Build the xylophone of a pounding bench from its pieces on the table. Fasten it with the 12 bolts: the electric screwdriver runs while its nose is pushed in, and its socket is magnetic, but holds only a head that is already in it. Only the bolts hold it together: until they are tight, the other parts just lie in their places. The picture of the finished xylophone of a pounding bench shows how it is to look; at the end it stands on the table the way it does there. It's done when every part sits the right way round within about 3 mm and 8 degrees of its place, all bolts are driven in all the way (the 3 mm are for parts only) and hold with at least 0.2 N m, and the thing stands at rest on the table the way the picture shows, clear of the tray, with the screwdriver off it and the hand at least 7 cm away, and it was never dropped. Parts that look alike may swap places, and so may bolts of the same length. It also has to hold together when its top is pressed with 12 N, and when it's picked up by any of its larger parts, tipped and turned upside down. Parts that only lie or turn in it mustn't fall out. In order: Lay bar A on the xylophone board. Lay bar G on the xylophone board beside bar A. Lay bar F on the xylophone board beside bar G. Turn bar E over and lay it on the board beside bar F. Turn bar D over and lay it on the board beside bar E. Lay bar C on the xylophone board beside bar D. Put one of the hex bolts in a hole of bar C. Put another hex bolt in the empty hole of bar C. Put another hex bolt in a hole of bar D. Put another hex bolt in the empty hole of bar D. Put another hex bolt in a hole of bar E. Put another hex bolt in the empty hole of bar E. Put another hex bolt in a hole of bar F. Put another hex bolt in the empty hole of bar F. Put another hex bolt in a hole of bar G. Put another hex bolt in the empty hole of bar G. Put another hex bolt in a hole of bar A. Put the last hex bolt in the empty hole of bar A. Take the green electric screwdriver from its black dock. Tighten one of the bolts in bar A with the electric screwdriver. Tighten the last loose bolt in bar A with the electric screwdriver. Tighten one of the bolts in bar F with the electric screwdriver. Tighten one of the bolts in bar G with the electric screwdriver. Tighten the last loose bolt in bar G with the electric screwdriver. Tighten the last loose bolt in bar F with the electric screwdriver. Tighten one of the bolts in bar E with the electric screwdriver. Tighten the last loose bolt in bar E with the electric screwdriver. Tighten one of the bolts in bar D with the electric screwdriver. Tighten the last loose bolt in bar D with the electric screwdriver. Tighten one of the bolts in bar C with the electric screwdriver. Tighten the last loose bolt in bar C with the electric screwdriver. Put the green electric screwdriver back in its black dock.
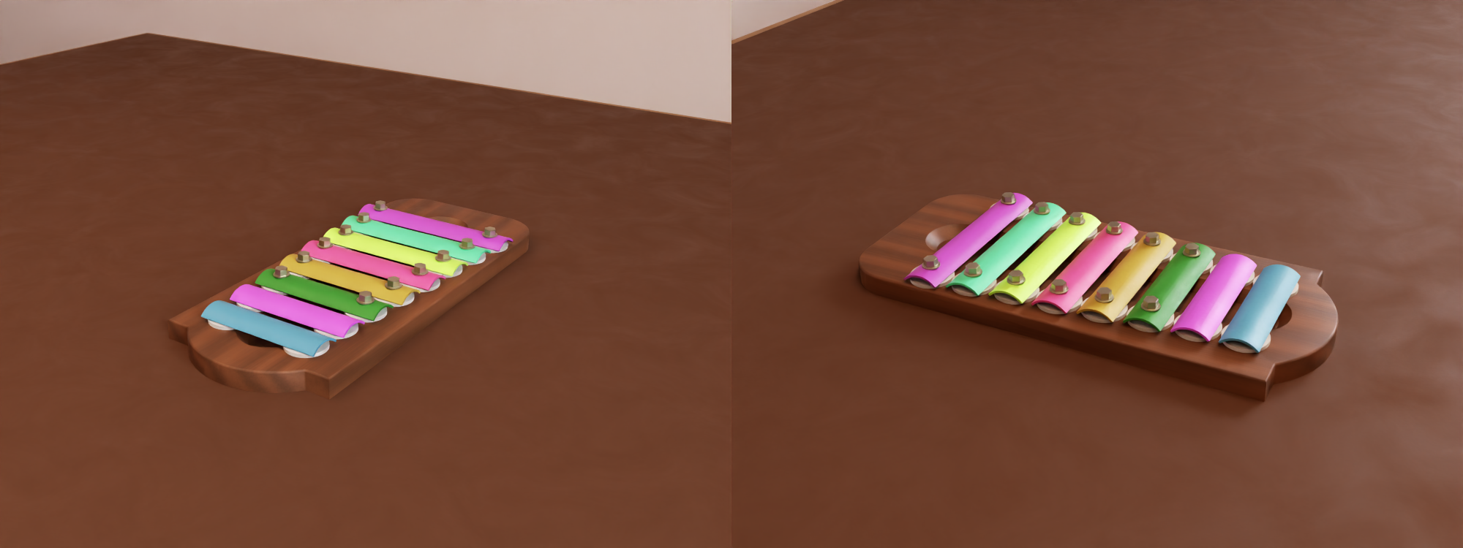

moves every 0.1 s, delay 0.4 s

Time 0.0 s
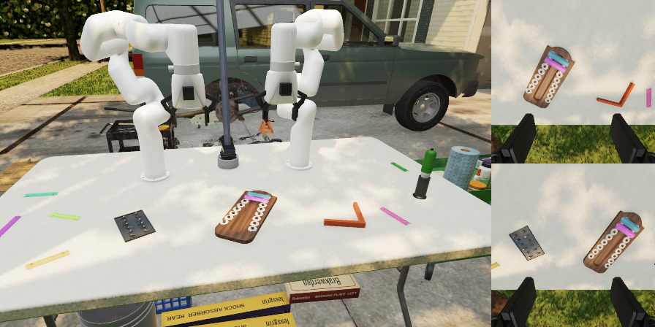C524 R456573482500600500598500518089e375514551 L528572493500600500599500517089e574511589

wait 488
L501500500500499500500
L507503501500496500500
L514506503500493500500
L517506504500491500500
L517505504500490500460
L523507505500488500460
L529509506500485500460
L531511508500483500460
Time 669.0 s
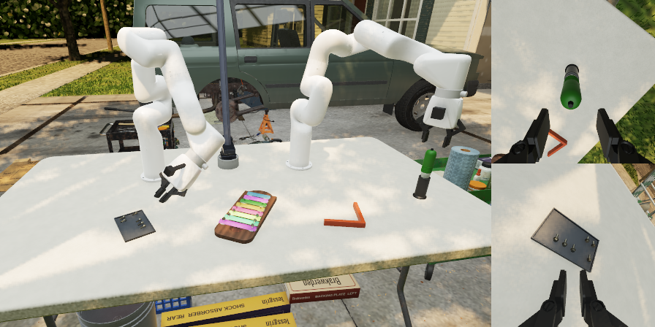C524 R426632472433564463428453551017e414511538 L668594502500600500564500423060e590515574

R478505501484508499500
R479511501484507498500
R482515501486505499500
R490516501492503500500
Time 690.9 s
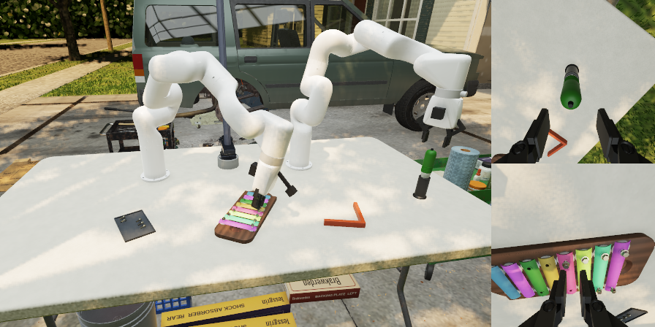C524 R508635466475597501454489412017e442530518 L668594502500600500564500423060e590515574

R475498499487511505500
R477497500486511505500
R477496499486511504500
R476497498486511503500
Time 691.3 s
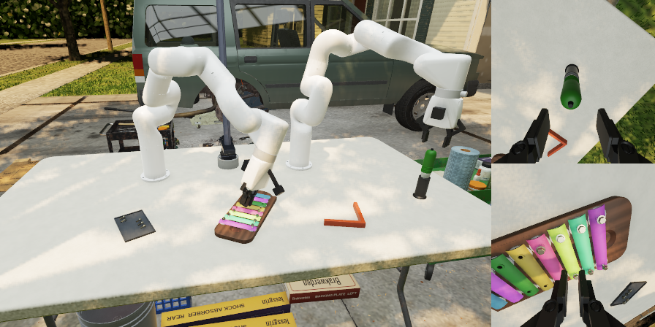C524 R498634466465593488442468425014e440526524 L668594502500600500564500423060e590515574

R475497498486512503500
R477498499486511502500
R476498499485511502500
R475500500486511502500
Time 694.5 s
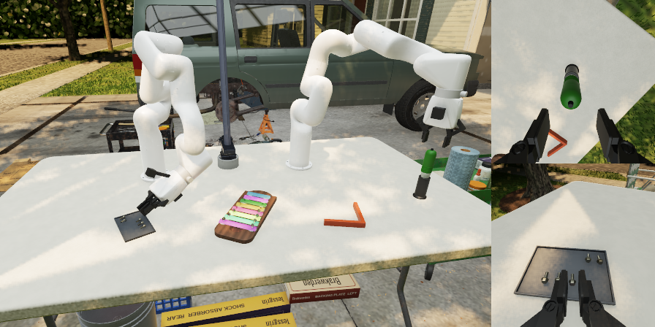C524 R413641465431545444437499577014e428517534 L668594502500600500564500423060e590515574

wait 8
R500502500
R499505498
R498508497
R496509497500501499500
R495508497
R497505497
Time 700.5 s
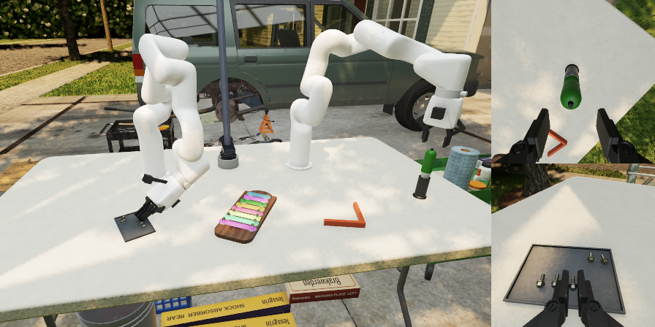C524 R411645463431546444437500578011e433519531 L668594502500600500564500423060e590515574

R516481502512495503500
R520487503515493504500
R522493503516493504500
R524496503516492503500
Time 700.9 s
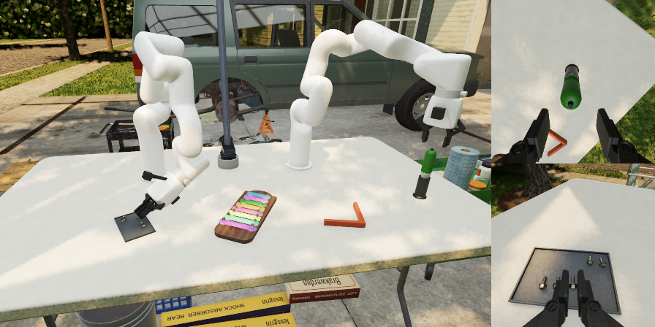C524 R411641463431547445437498577011e428517533 L668594502500600500564500423060e590515574

R523499503516492503500
R521499504516492503500
R521498503516491502500
R522499503516490502500
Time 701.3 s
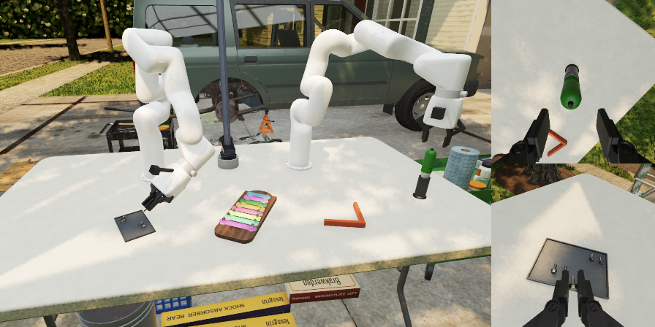C524 R420635464434555449430479568011e418513536 L668594502500600500564500423060e590515574

R523498503516490502500
R523498503516490502500
R524498502515490501500
R524500503515490501500
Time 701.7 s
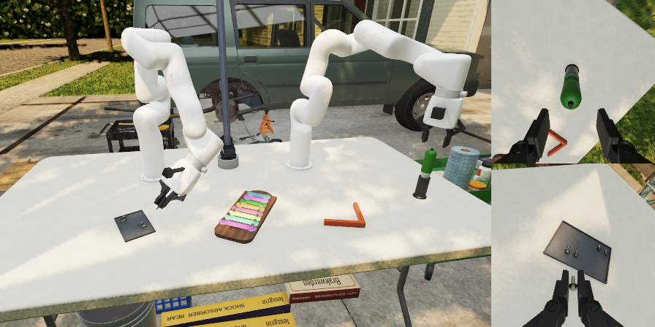C524 R429634466438564455423461551011e417512537 L668594502500600500564500423060e590515574

R522500503515489501500
R521500504515489500500
R521500504514488500500
R521500503514488500500
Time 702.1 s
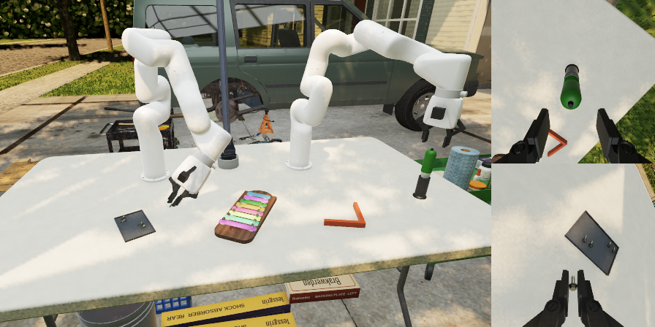C524 R440634467442572462418449527011e418513537 L668594502500600500564500423060e590515574

R523500502514488500500
R521500501514488499500
R520500502514487498500
R520500503513487498500
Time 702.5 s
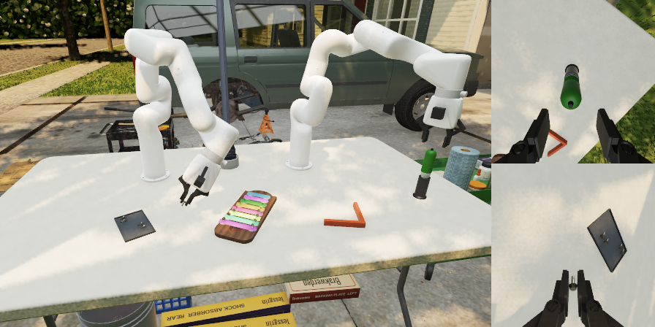C524 R450634468448580469416445501011e420513536 L668594502500600500564500423060e590515574

R521500503512487498500
R522500503513487498500
R523501503513487498500
R523502503512486497500
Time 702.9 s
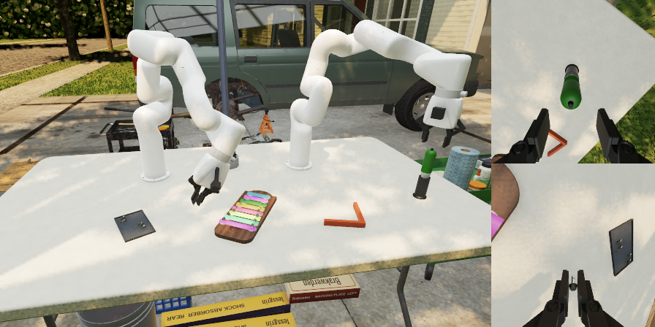C524 R459634469454586478418449473011e423514535 L668594502500600500564500423060e590515574

R523502503512486497500
R522500503511487496500
R523501504511486496500
R523502504511486496500
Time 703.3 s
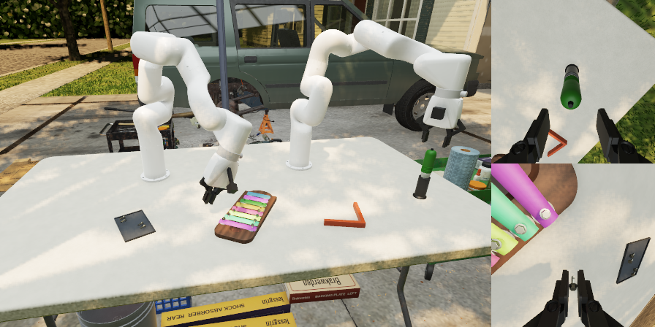C524 R469634470460591486425459448011e426516533 L668594502500600500564500423060e590515574

R523502505511486496500e510506495
R523501503511486495500
R522502502510486494500
R521504502510486494500
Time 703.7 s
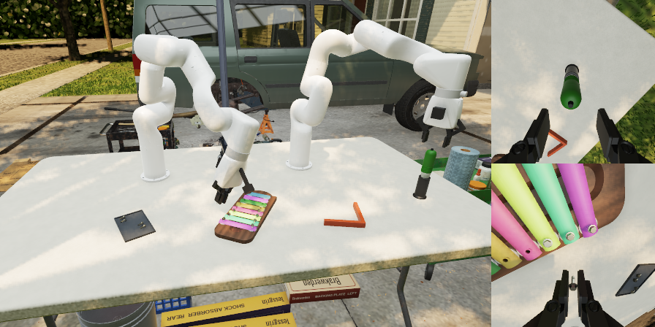C524 R479634472467594495437474427011e429518530 L668594502500600500564500423060e590515574

R517506503507489496500
R509507502504495498500
R503506501502498498500
hold
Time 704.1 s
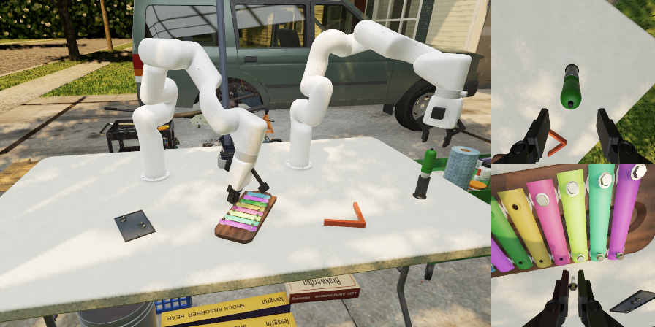C524 R490635473474597504454491412011e433521527 L668594502500600500564500423060e590515574

hold
hold
R500500501
hold
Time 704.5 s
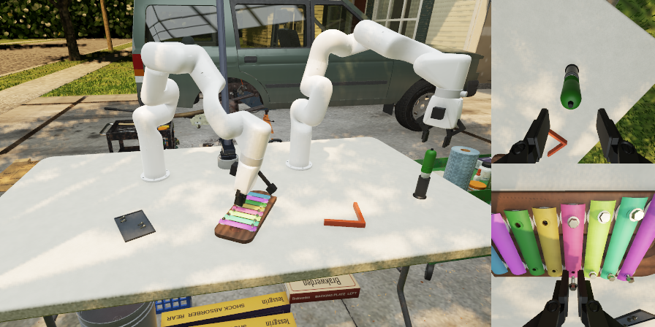C524 R494638474478597509463500407011e436523525 L668594502500600500564500423060e590515574

hold
hold
hold
hold
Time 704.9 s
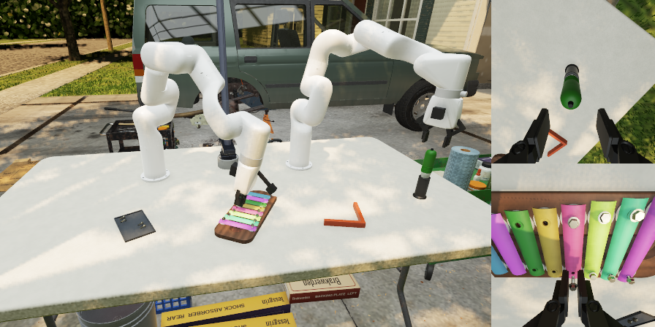C524 R494638474478597509463500407011e435523525 L668594502500600500564500423060e590515574

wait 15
R500501500
R500502500
R500504500499500499500
R500504500
R499503500
hold
R500500500
R501500501
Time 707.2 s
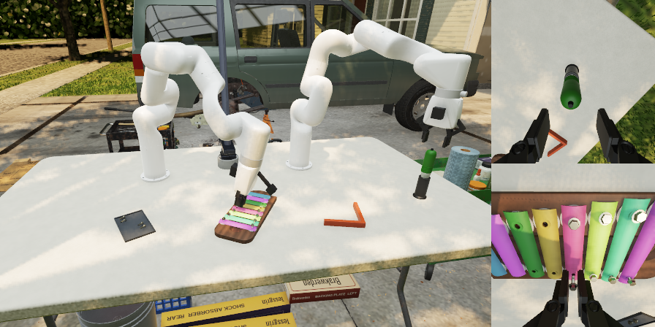C524 R494639474479597508463500407011e435523525 L668594502500600500564500423060e590515574

R501500502
hold
R500500502
R500500500
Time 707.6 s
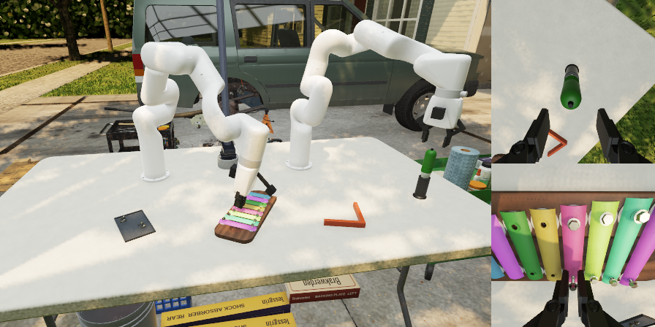C524 R494640474479598508463500407011e435523525 L668594502500600500564500423060e590515574

hold
hold
hold
hold
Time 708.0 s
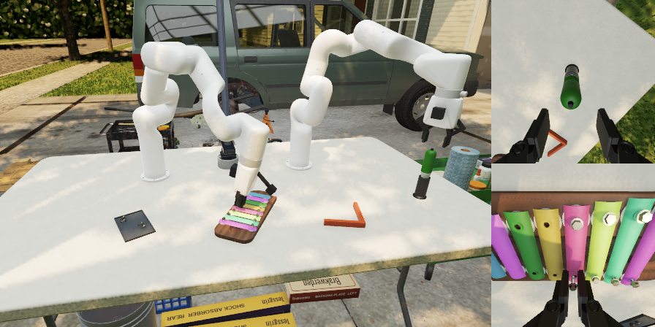C524 R494640475479598508464500407011e435523525 L668594502500600500564500423060e590515574

hold
hold
hold
hold
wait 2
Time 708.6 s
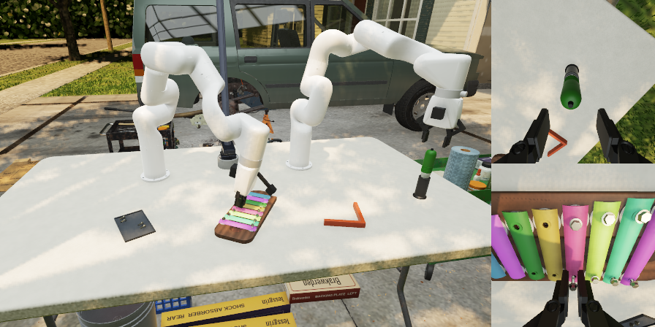C524 R494640475479598508463500407011e435523525 L668594502500600500564500423060e590515574

hold
hold
hold
hold
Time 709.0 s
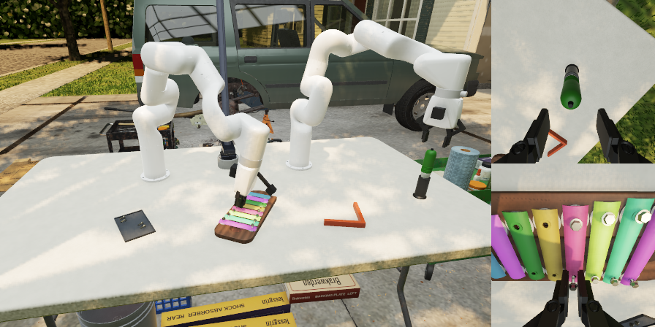C524 R494640475479598508463500407011e435523525 L668594502500600500564500423060e590515574

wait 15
R499500500
R499499500
R498499499
hold
R499501499
R500502500
R500502499
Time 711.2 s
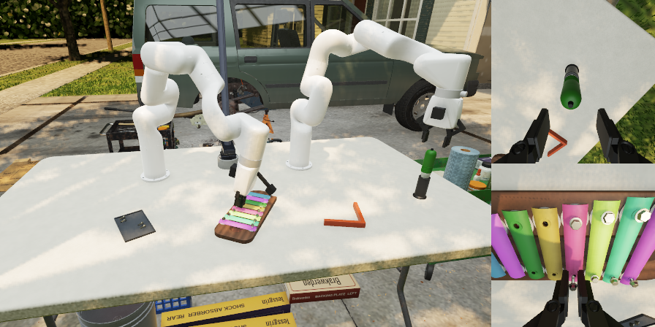C524 R494640475479598508463500407011e435523525 L668594502500600500564500423060e590515574

hold
hold
R501501500
R501502501
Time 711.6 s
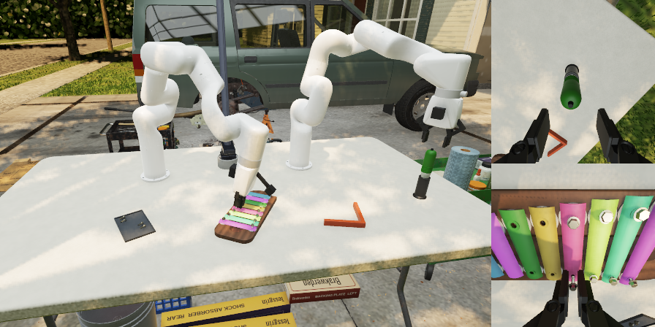C524 R494640474479598508463500407011e435523525 L668594502500600500564500423060e590515574

R499502501
hold
hold
R499502500501500501500
hold
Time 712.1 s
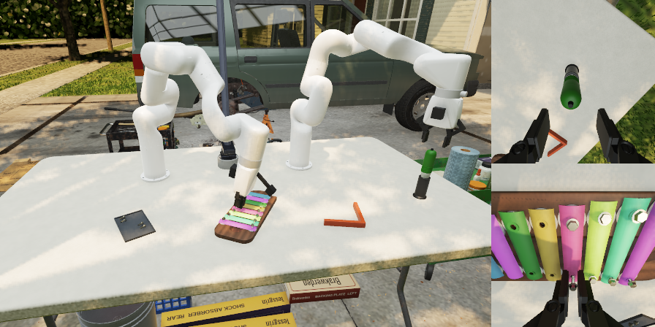C524 R494640474479598508463500407011e435523525 L668594502500600500564500423060e590515574

R500500500500500500500
R500501500
hold
hold
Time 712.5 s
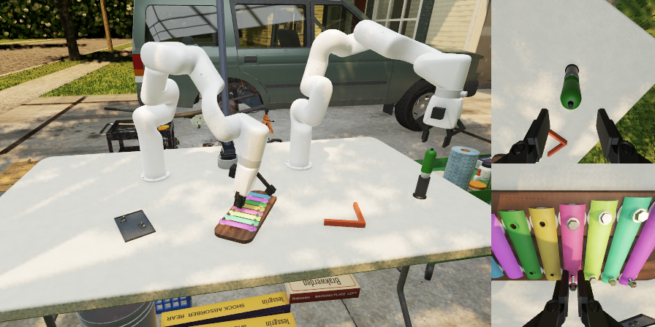C524 R494640474479597508463500407011e435523525 L668594502500600500564500423060e590515574

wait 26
R500499500
R500498500
hold
R500500501
R499502501
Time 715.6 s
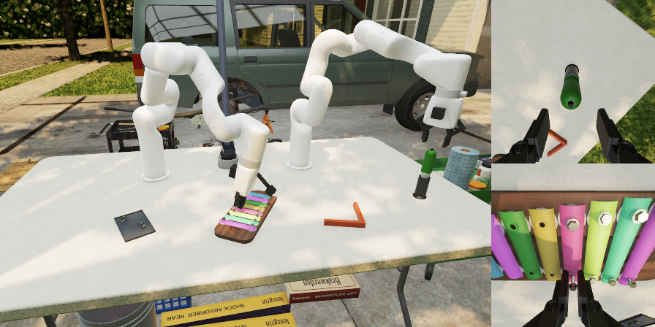C524 R494640474479597508463500407011e436523524 L668594502500600500564500423060e590515574

R498502501
R499501500
R500501500
R501501500
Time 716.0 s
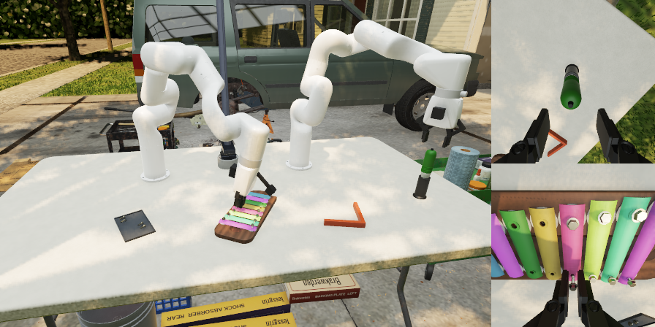C524 R494640474479597508463500407011e435523525 L668594502500600500564500423060e590515574

R501502501
hold
R500502502
R499502501
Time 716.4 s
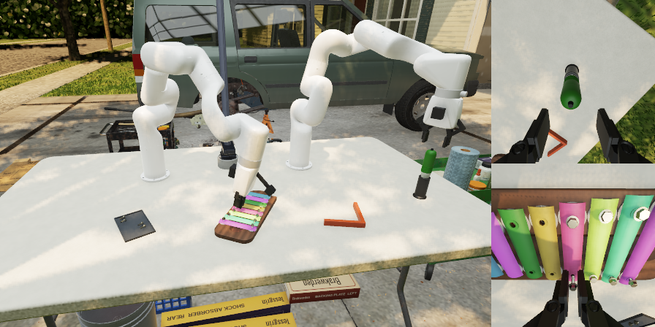C524 R494640474479597508463500407011e435523525 L668594502500600500564500423060e590515574

R499502500
R500502500
hold
R500500500
R500501500
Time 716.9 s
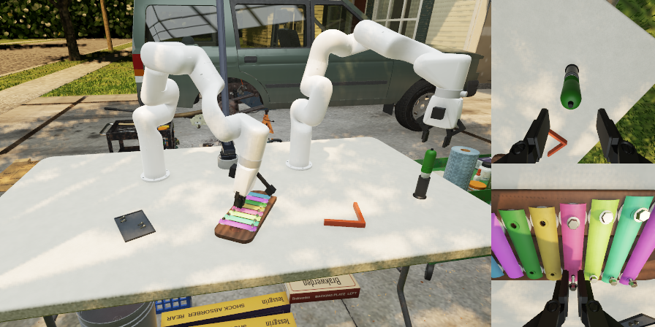C524 R494640474479597508464500407011e435523525 L668594502500600500564500423060e590515574

hold
hold
hold
hold
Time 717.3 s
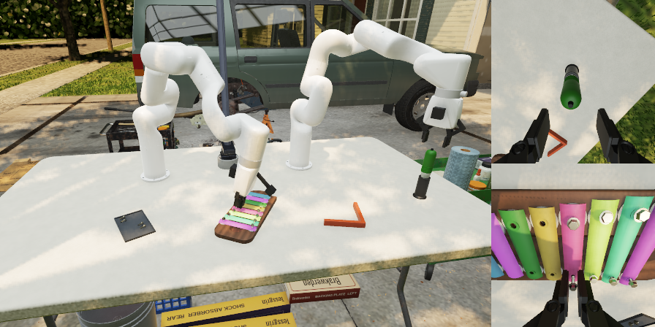C524 R494640474479597508463500407011e435523525 L668594502500600500564500423060e590515574

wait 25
R500499500
R500498500
hold
R500500501
R500502501
hold
R500501499
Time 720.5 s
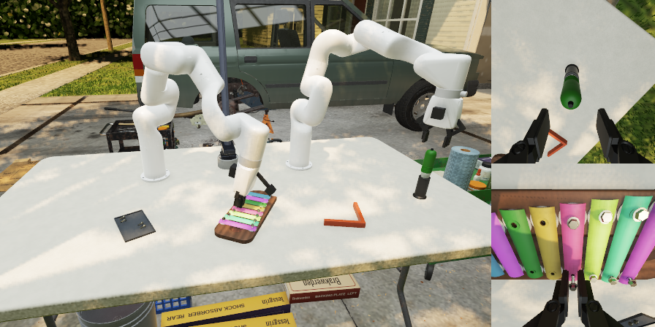C524 R494639474479597508463500407011e435523525 L668594502500600500564500423060e590515574

hold
R501501500
hold
R500501502
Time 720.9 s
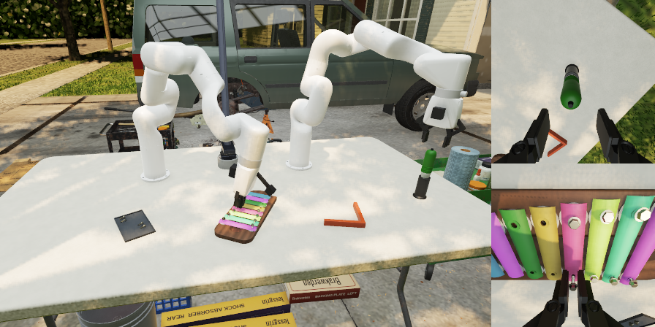C524 R494640474479597508463500407011e435523525 L668594502500600500564500423060e590515574

R499500501
R499500500
hold
R501501499
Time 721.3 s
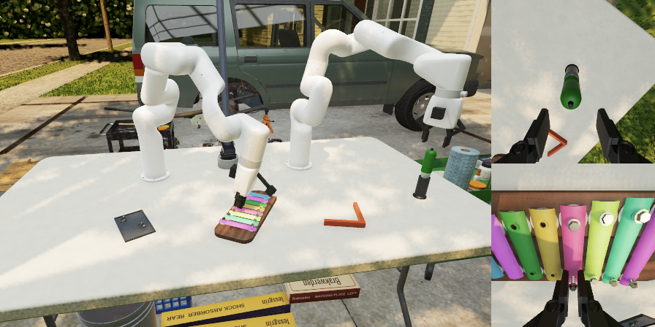C524 R494640474479597508463500407011e436523524 L668594502500600500564500423060e590515574

hold
R501500501
R500500501
R499501500
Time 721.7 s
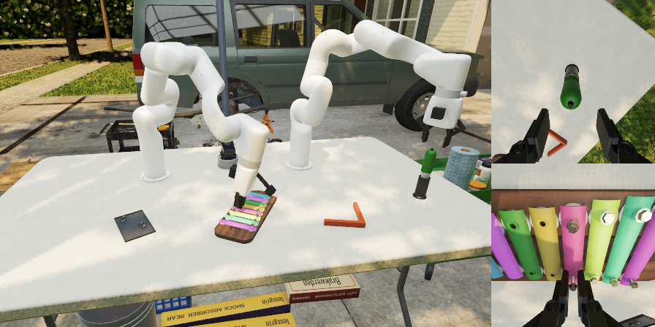C524 R494640474479597508463500407011e435523525 L668594502500600500564500423060e590515574

R499502500
R500502500
R500503500
R500503500
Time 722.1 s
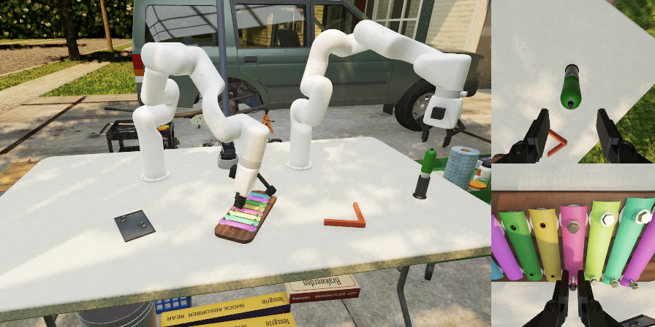C524 R494640474479597508464500407011e436523524 L668594502500600500564500423060e590515574

hold
hold
hold
hold
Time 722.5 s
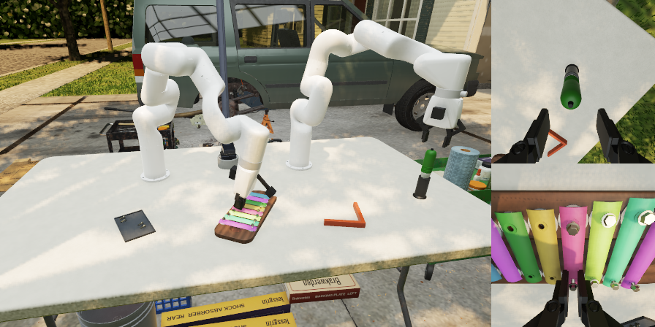C524 R494642474479597508463500407011e436523524 L668594502500600500564500423060e590515574

hold
hold
hold
hold
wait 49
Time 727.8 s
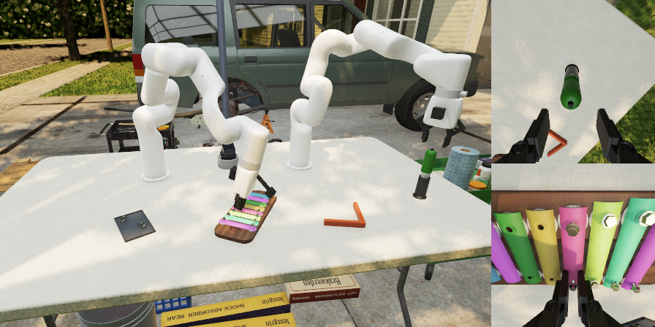C524 R494642474479597508463500407011e436523524 L668594502500600500564500423060e590515574

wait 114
R501500500
hold
R501500500500500500515
R501500500500500500506
hold
